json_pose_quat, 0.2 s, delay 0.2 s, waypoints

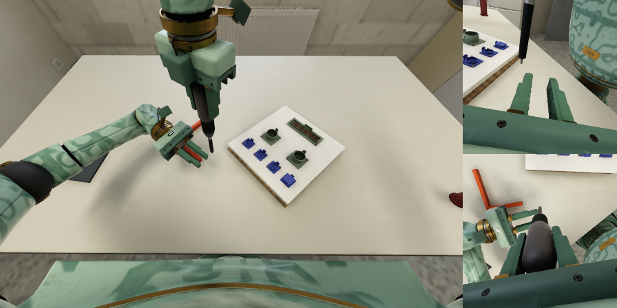R 421 52 288, 0 1 -100, -57 -82 -1, 34. L 408 88 105, -56 -81 -19, -82 57 0, 22. Base. Head 0 58. Camera 169 1 517, 53 0 -85, 0 -100 0
{"right": {"position": [0.421, 0.052, 0.288], "rotation": [0.003, -0.954, 0.301, 0.000], "gripper": 0.034}, "left": {"position": [0.408, 0.088, 0.105], "rotation": [0.566, 0.356, -0.682, 0.295], "gripper": 0.022}, "base": [0.000, 0.000, 0.000], "head": [0.000, 1.013]}

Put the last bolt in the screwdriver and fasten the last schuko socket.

{"right": {"position": [0.472, -0.022, 0.277], "rotation": [0.004, -0.954, 0.301, -0.003], "gripper": 0.000}, "left": {"position": [0.417, 0.067, 0.102], "rotation": [0.515, 0.425, -0.685, 0.291], "gripper": 0.015}, "head": [0.003, 1.013]}
